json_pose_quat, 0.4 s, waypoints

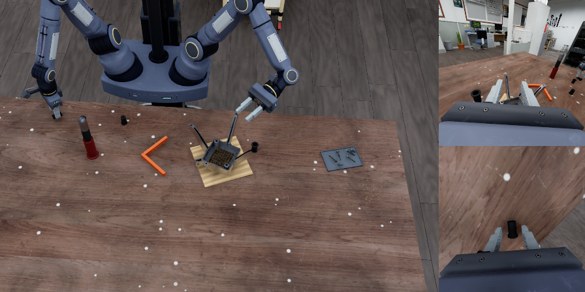R 311 -386 39, 3 -4 -100, -76 -65 0, 42. L 442 387 253, 69 -69 -22, -70 -71 0, 40. Base. Camera 1619 344 1661, -59 -2 -81, -6 100 2
{"right": {"position": [0.311, -0.386, 0.039], "rotation": [0.012, 0.907, -0.420, 0.023], "gripper": 0.042}, "left": {"position": [0.442, 0.387, 0.253], "rotation": [0.240, 0.721, -0.296, 0.578], "gripper": 0.040}, "base": [0.000, 0.000, 0.000]}

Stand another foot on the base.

{"left": {"position": [0.412, 0.320, 0.290], "rotation": [0.181, 0.816, -0.339, 0.432]}}
